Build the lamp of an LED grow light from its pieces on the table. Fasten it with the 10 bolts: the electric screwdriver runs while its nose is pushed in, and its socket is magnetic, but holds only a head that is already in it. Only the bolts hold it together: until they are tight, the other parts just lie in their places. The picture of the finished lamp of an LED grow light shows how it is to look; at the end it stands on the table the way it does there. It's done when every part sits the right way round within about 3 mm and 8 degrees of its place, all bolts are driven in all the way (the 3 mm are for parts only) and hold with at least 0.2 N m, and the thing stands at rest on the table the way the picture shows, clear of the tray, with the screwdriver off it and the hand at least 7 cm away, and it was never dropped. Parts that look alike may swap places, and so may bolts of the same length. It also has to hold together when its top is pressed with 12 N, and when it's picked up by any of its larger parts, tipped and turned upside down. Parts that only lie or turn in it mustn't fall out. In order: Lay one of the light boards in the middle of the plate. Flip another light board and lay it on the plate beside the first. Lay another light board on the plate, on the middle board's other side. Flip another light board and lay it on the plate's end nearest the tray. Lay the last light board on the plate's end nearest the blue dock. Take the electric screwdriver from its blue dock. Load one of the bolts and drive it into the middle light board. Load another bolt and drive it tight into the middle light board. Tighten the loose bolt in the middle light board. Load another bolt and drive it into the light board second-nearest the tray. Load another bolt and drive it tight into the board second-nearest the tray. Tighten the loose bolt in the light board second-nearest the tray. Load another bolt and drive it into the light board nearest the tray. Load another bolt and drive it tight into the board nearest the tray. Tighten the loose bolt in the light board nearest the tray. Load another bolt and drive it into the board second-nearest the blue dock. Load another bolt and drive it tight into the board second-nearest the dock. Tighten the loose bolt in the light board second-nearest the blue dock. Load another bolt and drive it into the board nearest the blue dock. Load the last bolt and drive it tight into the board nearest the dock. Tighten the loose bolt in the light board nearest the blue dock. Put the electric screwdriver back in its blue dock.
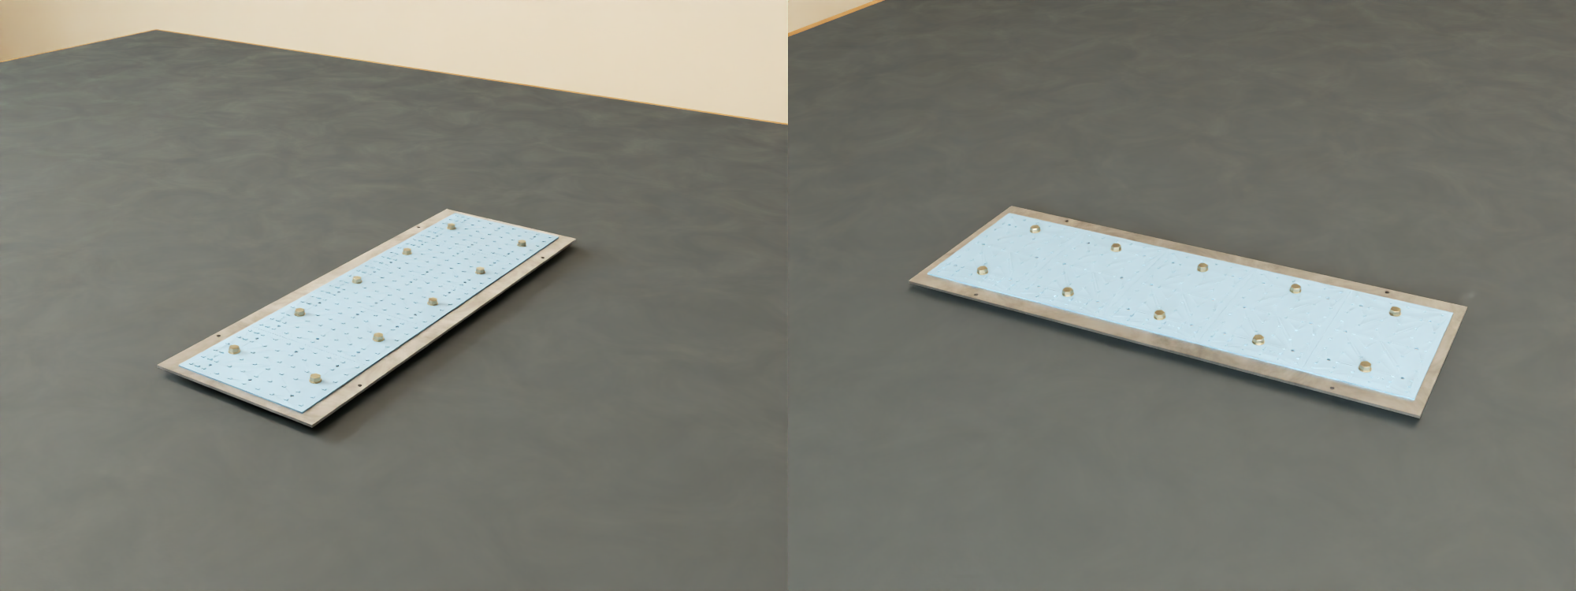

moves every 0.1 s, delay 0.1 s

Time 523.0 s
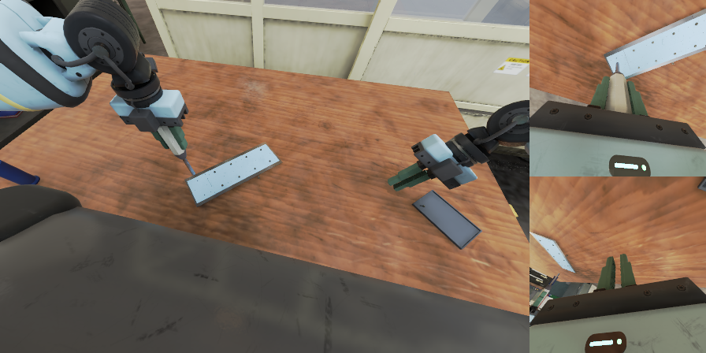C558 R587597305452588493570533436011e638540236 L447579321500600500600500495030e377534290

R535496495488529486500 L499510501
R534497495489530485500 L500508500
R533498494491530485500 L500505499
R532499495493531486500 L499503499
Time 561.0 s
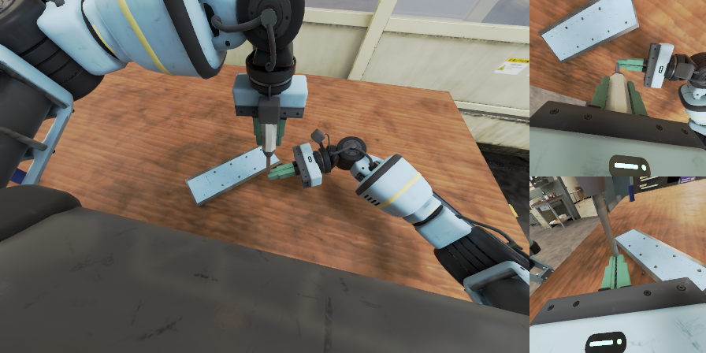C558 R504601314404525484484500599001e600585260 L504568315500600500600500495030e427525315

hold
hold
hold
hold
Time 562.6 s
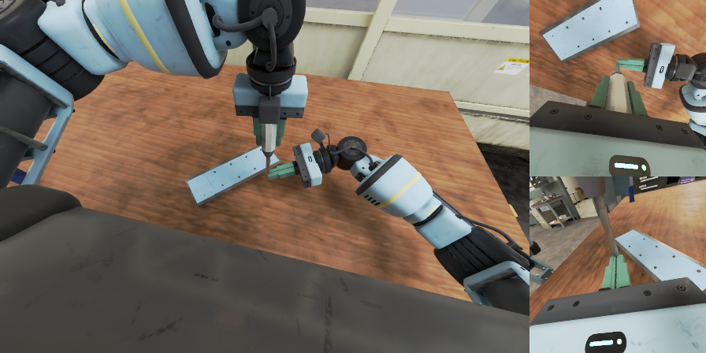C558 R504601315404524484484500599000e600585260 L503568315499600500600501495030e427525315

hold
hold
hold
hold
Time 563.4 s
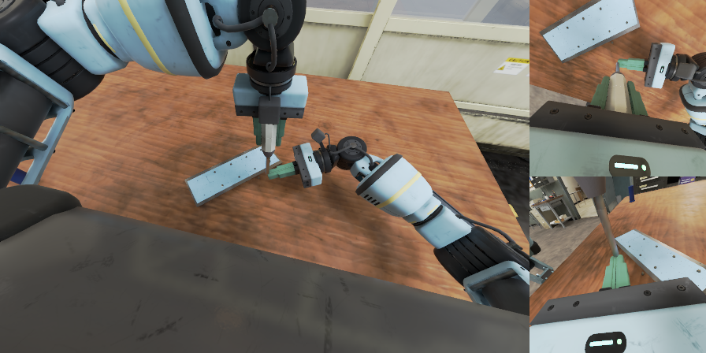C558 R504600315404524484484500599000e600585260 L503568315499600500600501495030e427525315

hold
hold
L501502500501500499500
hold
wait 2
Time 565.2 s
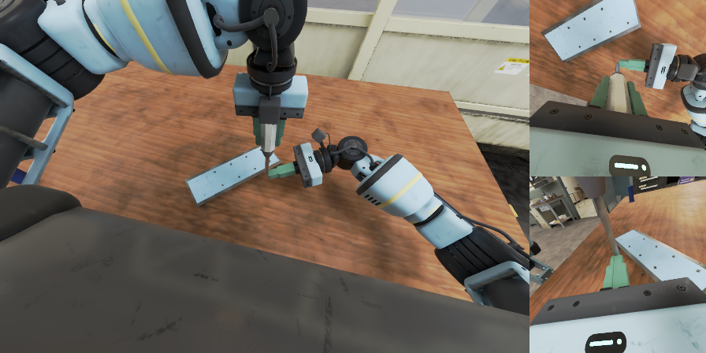C558 R504600314404525484484500599000e600585260 L503568315498600500600502495030e428525315

hold
R500500500500500500500 L500499500500500500500
hold
hold
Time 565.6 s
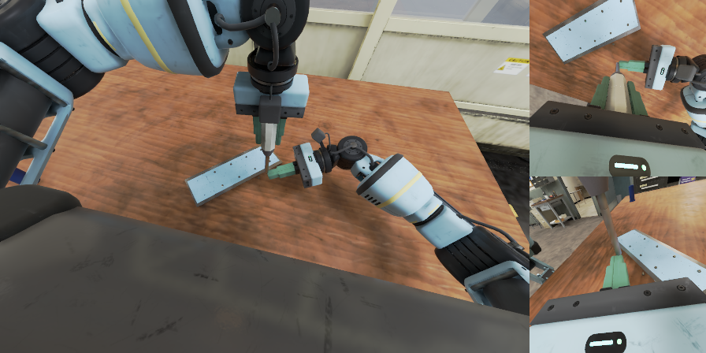C558 R504600314404525484484500599000e600585260 L503567315497600501600503495030e428525315

hold
hold
hold
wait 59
R500499500500500500515
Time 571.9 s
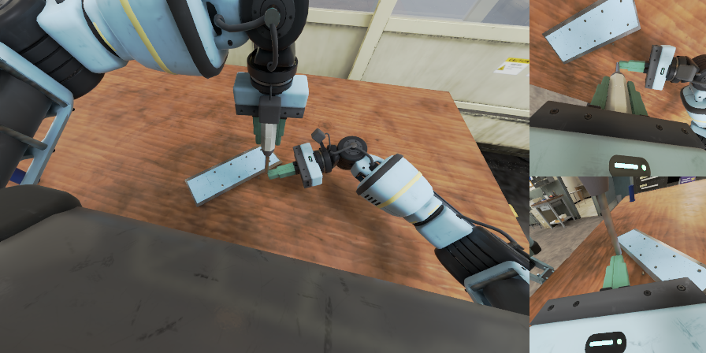C558 R504600314404525484484500599000e600585260 L503567315498600501600502495030e428525315

hold
hold
hold
R503501501 L500498499
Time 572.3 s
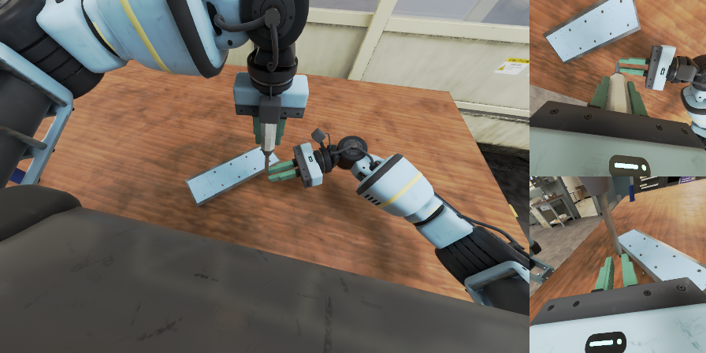C558 R504600314404525484484501599015e600585260 L503567315498600501600503495030e428525315

R510505501 L500492500
R514509502505499498500 L498486500
R510509503516495493500 L492482501
R504507504525492488500 L482482502e481483494
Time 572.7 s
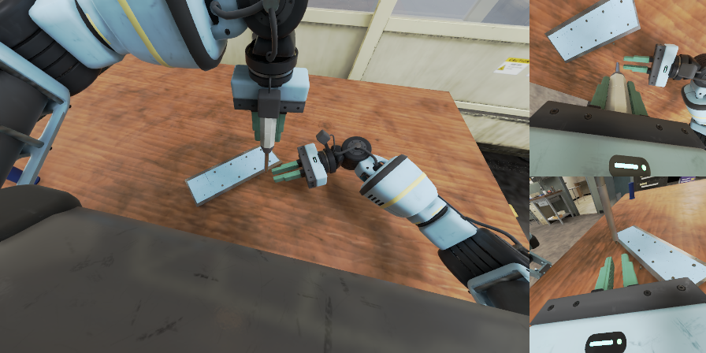C558 R508603315406531484480491598015e601584260 L502563315498600501600502495030e426522314

R498505504529489485500e501482514 L470488502e469484492
R495503504530486484504 L463495503
R493500506530483483500 L462499504500500499500
R492504504528482483497 L462506505
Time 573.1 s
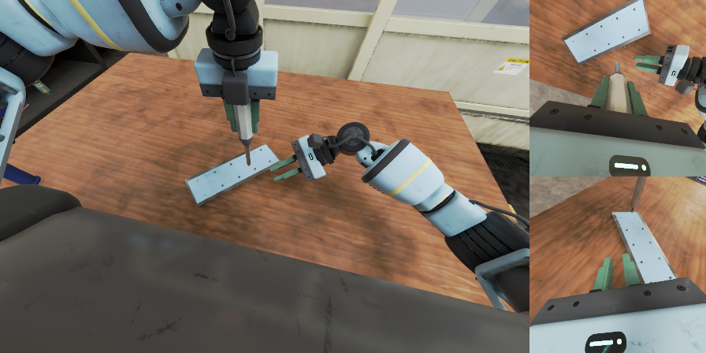C558 R507605317417554486460460583019e601578265 L489560317498600501600502495030e416519312

R491500505526480483500 L462507505
R492501505525478483500 L462510504
R492500506523476483500 L462511503e465508483
R492500505521475482500e478474521 L463512502499500500500
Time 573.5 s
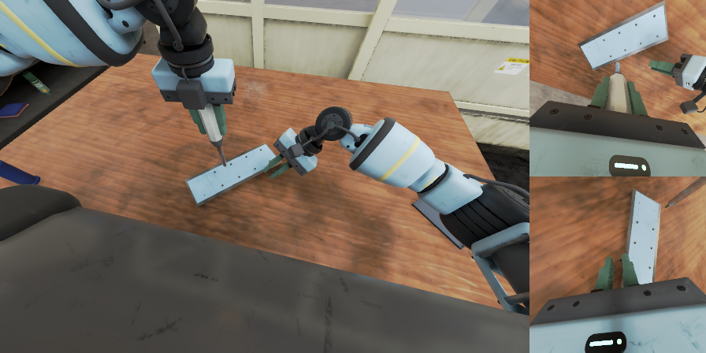C558 R503605320438578489427448545016e596569273 L473563318499600501600501495030e400523306

R492499504519474482500 L464512503e468510481
R492496506518473482500e471470518 L466513504500500499500
R493505503514472481500 L466520502e471516480
R492497507513471482500e465472514 L469517504
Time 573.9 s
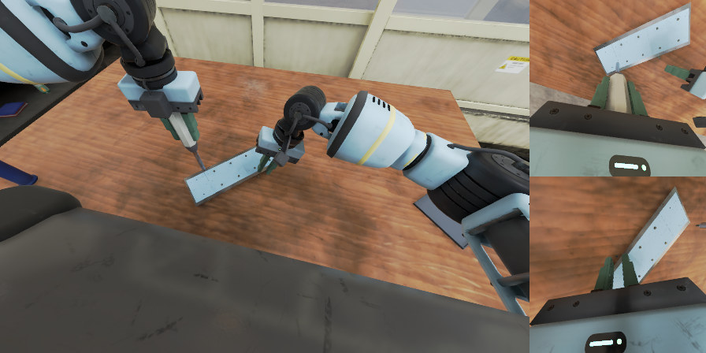C558 R500604322465594494406465498016e585558282 L457569319500600500600500495030e386526297

R494505503509470481500 L474525502
R495500505508472482500 L483520503
R499508502505478485500 L491520500
R500507502503484490500 L497513500
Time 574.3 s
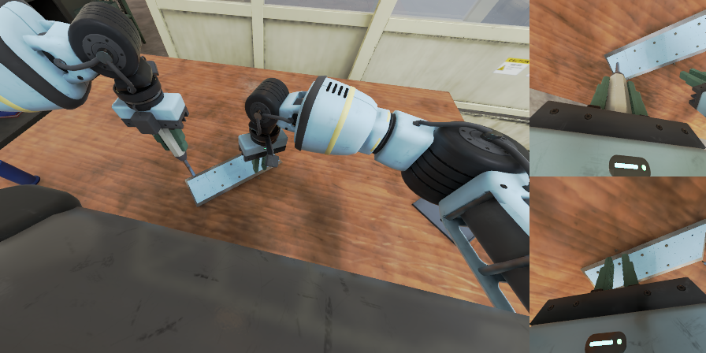C558 R498606324495600499413495452016e568548288 L447581321500600500600500495030e377532290

R500510501501492495500 L500510499
R500510500 L500506500
R500506499
hold
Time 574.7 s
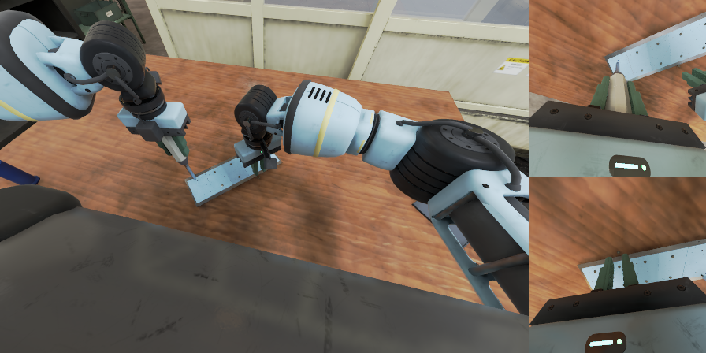C558 R497610324500600500416500445016e565548288 L447584320500600500600500495030e376533289

hold
R500500500
hold
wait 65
R500506500
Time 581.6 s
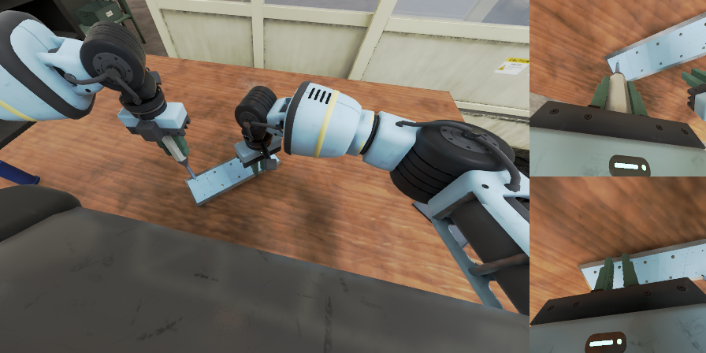C558 R497610324500600500416500446016e565549288 L447584320500600500600500495030e376533289

R499514500
R499519499
R500519499501500500500
R501515500
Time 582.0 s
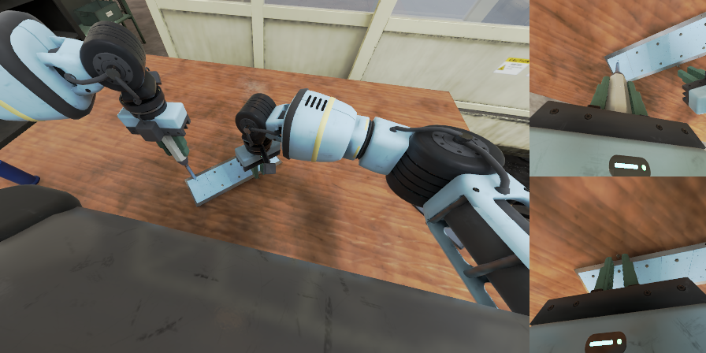C558 R497616324500600500416500446016e564552287 L447584320500600500600500495030e376533289

R501511500
R500507500
R500504500
hold
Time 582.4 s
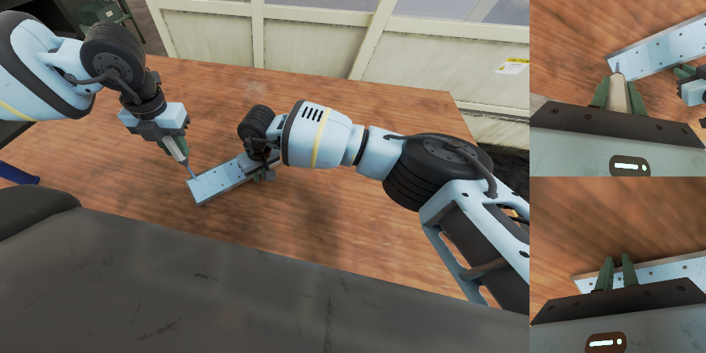C558 R497620324500600500416500446016e564554287 L447584320500600500600500495030e376533289

hold
R500500500
hold
hold
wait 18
